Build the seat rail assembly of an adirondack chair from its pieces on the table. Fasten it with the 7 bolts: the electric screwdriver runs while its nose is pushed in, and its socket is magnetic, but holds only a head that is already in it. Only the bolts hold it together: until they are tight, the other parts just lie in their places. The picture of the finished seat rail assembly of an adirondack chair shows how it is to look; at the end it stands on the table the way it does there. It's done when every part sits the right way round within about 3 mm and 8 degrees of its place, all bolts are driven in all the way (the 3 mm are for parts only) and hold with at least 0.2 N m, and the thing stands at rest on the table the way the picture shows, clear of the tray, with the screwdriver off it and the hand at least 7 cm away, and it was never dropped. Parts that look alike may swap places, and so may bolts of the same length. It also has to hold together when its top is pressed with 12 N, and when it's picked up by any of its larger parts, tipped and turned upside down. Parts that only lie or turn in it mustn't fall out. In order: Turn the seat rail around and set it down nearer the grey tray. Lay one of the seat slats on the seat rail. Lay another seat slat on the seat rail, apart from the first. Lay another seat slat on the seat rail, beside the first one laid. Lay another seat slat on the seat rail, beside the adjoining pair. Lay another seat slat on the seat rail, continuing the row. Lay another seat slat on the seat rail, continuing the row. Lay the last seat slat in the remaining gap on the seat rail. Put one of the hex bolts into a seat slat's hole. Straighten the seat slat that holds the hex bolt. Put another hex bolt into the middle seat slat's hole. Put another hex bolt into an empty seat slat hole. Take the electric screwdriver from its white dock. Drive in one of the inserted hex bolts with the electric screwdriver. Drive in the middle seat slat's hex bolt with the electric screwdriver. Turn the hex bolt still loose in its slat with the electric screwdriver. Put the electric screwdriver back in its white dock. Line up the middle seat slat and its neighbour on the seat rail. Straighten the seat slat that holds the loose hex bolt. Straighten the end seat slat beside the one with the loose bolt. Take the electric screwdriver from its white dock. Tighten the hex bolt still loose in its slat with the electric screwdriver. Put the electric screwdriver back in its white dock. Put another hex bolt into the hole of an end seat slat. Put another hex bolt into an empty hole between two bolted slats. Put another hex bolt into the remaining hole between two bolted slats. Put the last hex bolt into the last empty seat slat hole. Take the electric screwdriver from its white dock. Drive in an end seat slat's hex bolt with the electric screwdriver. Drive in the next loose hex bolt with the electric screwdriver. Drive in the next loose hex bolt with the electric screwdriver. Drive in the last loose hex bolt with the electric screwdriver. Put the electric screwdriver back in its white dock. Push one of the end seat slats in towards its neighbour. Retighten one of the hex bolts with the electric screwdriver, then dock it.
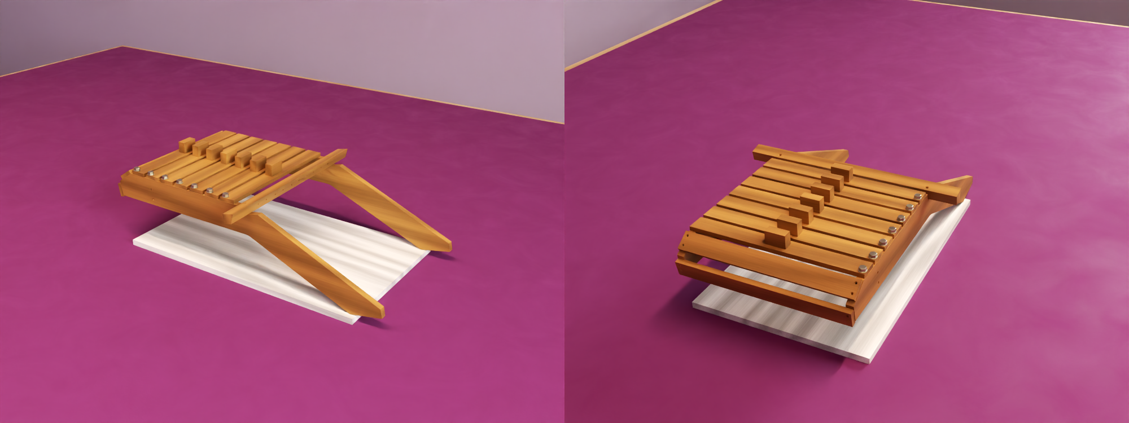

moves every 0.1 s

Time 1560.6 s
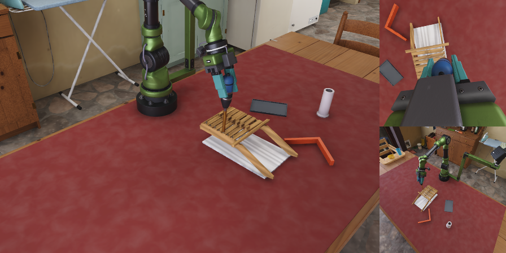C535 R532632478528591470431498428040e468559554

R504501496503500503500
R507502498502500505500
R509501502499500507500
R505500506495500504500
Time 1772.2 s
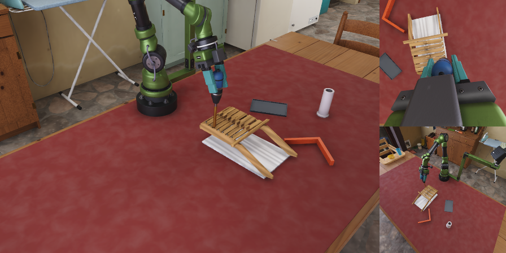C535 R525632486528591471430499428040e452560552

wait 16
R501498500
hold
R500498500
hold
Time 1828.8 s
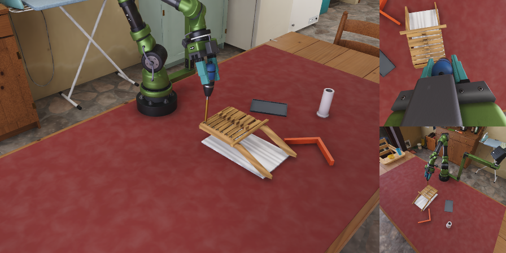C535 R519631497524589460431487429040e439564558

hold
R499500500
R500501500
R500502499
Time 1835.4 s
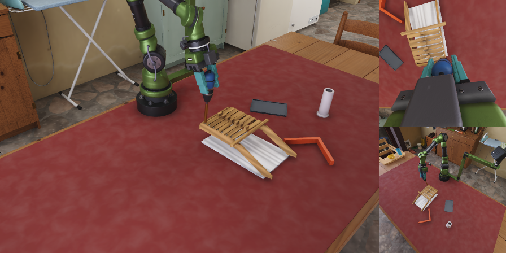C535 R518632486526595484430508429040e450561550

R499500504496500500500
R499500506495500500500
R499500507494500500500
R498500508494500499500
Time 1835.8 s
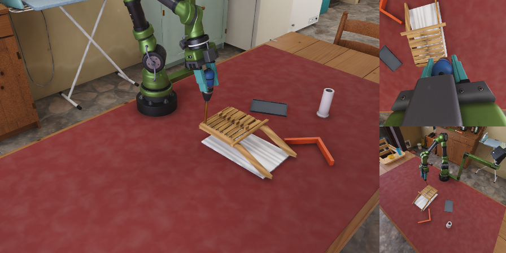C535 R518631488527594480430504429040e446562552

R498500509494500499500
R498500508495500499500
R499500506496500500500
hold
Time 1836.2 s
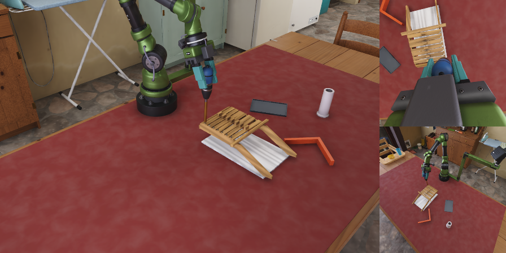C535 R517631492528592472430499429040e440564555

R500501501499500500500
hold
hold
hold
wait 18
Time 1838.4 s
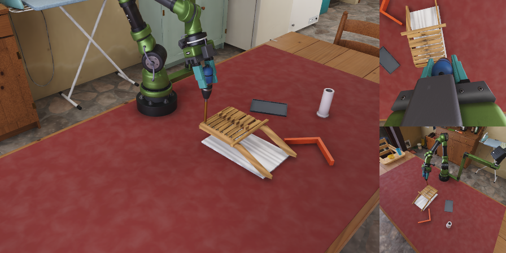C535 R517631492528591471430499429040e440564555

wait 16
R500500499
R500499499
R501497498
R503495497
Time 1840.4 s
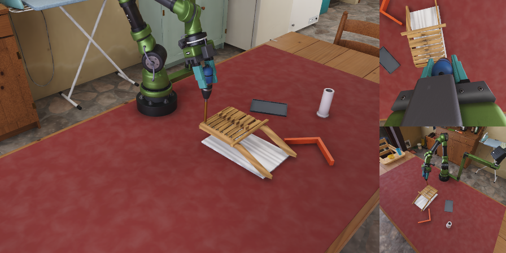C535 R517631492528592471430499429040e440564555

R504494496
R504496496
hold
hold
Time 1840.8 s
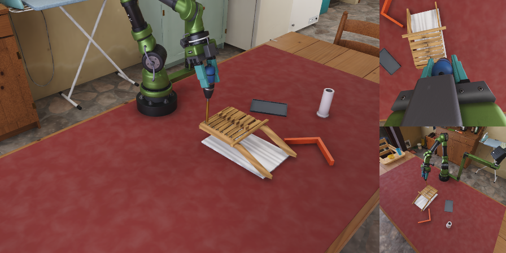C535 R519630490528592471430499429040e442563554

R500498500
hold
hold
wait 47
R500500501
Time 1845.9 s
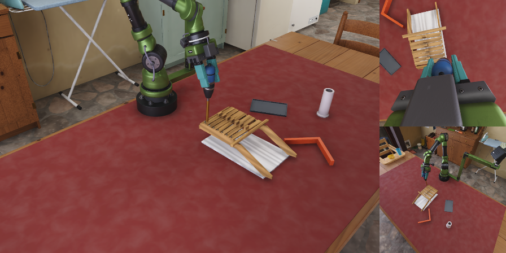C535 R519629490528591471430499429040e442563554

R499500503499500500500
R498500506497500500500
R498500508495500500500
R498500509494500500500
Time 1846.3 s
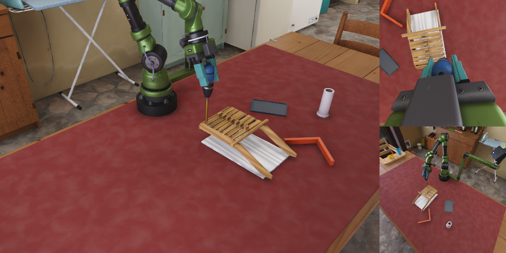C535 R518630493528590466430495429040e440564556

R498501511494500500500
R498501511494500500500
R499500509495500500500
R499499507497500500500
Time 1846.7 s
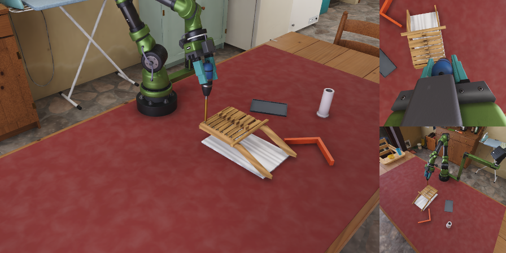C535 R517630497528587459430490429040e436566559

hold
R499499501
hold
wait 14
R500500501
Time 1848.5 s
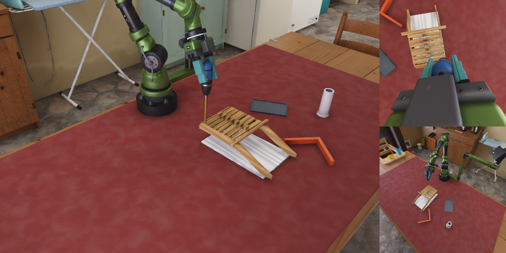C535 R517630498528587459430489429040e435566560

hold
R500500501
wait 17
R500500500
R500501501
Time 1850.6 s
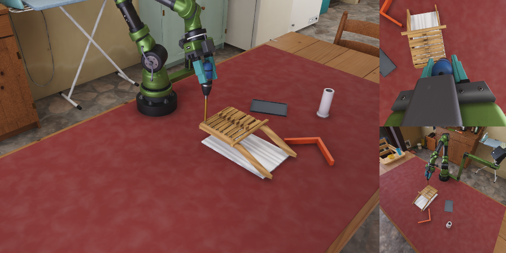C535 R517631498528587459430489429040e435566560

hold
R500500500
R500500500
R500501500
R500501499
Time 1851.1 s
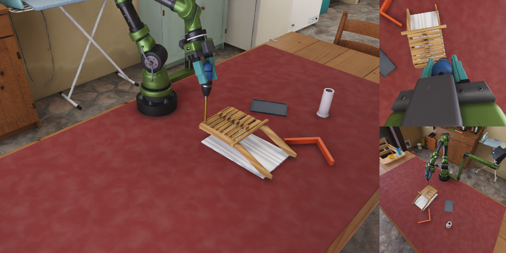C535 R517631498528587459430489429040e435566560

R499502499
hold
hold
R500501498501500501500
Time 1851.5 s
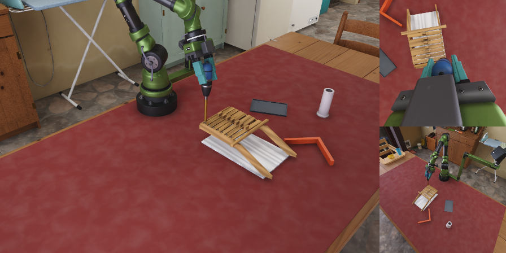C535 R517631498528587459430489429040e435566560

R499501496503500501500
R499501494504500500500
R499501493505500500500
R499501492506500500500
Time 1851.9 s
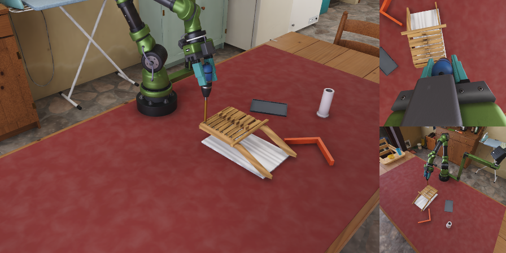C535 R517631495529589465430494429040e437565558

R500502492505500500500
R500502493504500501500
R500502495504500501500
hold
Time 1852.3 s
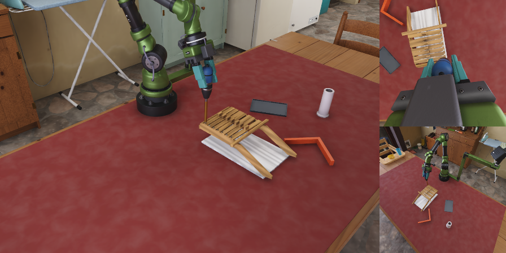C535 R517631493529591471430499428040e439564555

hold
hold
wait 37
R500501500500500502500
R504501501500500504500
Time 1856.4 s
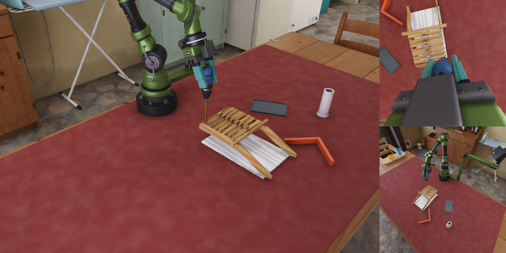C535 R517631493529591471430499428040e440564555

R508500502499500506500
R510500503498500507500
R510501502498500507500
R509501502498500506500
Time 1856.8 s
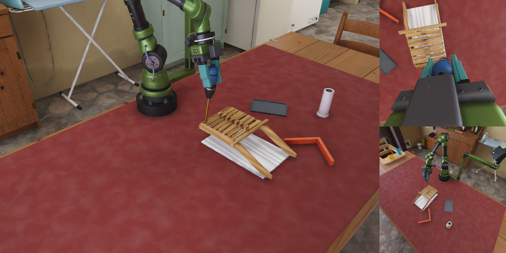C535 R521631494519593469431491429040e448561555

R507500502498500504500
R504500501499500502500
R501501500
hold
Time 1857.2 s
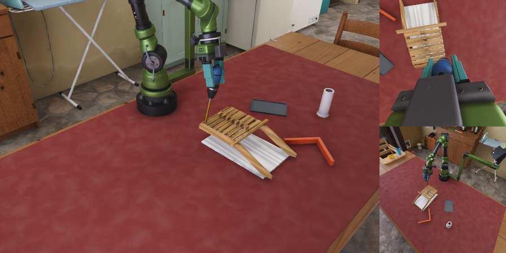C535 R523632494515594468431486429040e451560554

R500502499
R500502499
R499501499
R497501499500500498500
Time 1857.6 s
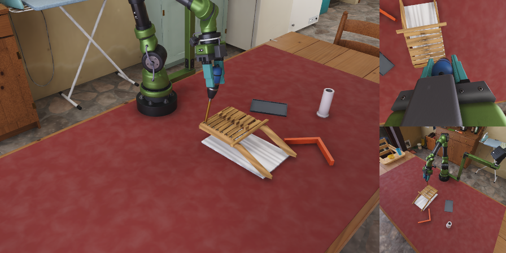C535 R523632494515594468431487429040e451560554

R495500498500500496500
R493499498501500495500
R493499498501500495500
R493499498501500495500
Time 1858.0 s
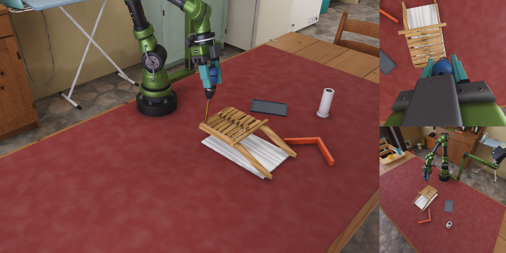C535 R520632493521593469430492429040e446562555

R494499498501500495500
R494499498501500496500
R495500498501500497500
R497500499500500498500
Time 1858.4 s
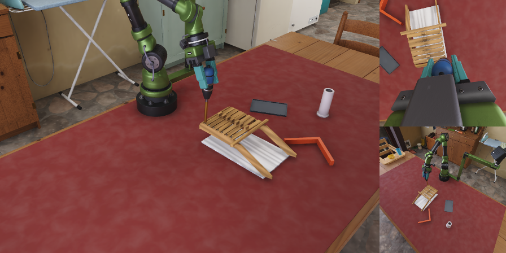C535 R517632492527592471430498429040e442563555

hold
hold
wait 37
R500502500
R500503500
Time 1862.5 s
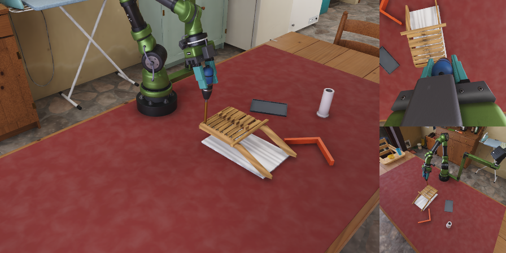C535 R517632492528592471430498429040e441563556

R500505500
hold
R499504500
hold
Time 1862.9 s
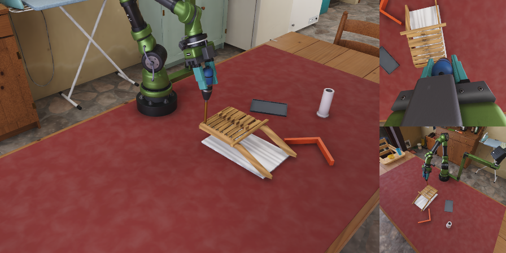C535 R517632492528591471430498429040e441563556

hold
hold
hold
R500504500
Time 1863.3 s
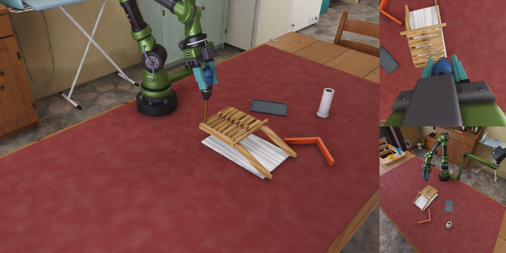C535 R517632492528591471430498429040e441563556

hold
hold
hold
R500503500
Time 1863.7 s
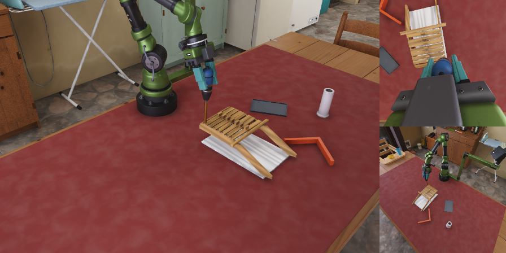C535 R517633492528591471430498429040e441563556

R501503500
hold
hold
R501504500
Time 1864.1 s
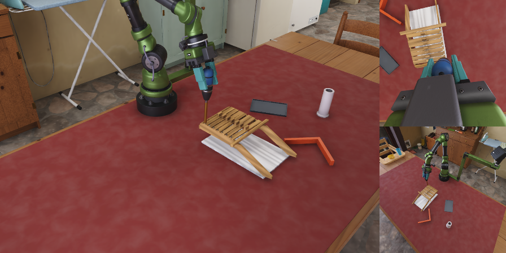C535 R517633492527592471430498429040e442563555

hold
R501503499
hold
hold
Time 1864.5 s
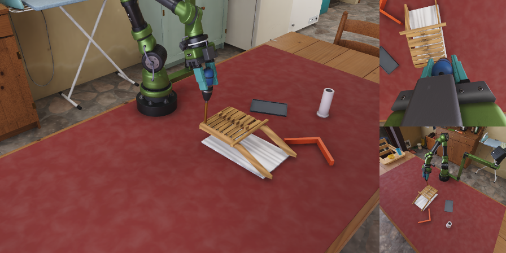C535 R518633492527592471430498429040e442563555

hold
hold
R501503500
R502503500
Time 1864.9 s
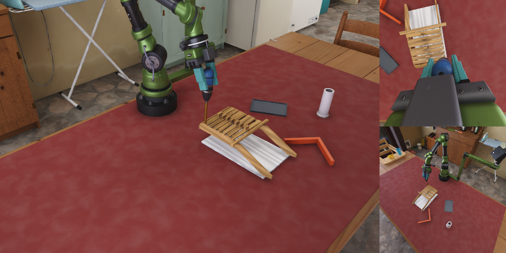C535 R518633492527592471430498429040e442563555

hold
hold
hold
hold
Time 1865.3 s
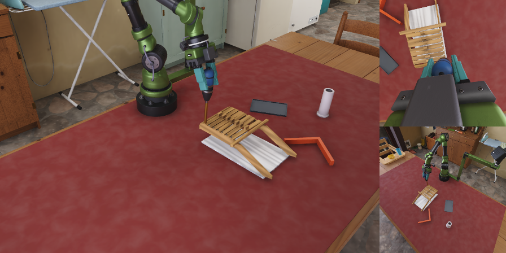C535 R518633492526592471430498429040e443563555

hold
hold
hold
hold
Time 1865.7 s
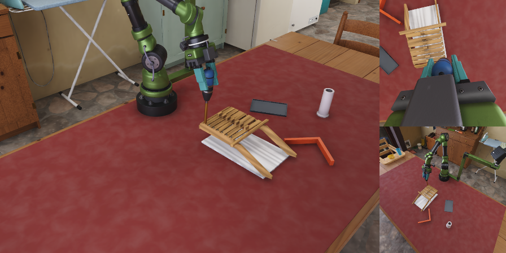C535 R518633492526592471430497429040e443563555

hold
hold
hold
hold
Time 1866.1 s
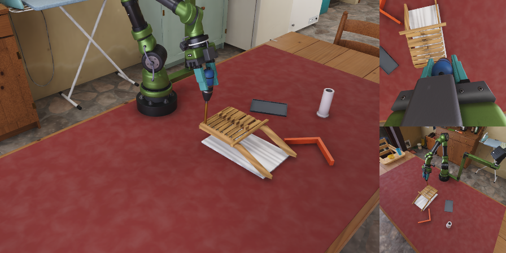C535 R518633492527592471431497428040e443563555

hold
R500503499
hold
hold
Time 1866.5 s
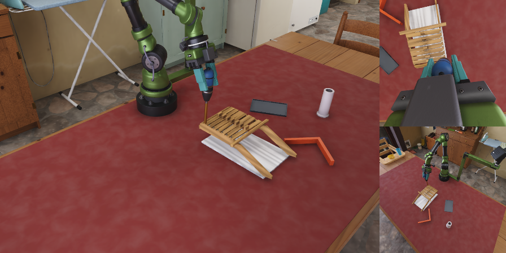C535 R518633492527592471430498429040e442563555

hold
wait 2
R501503499
hold
hold
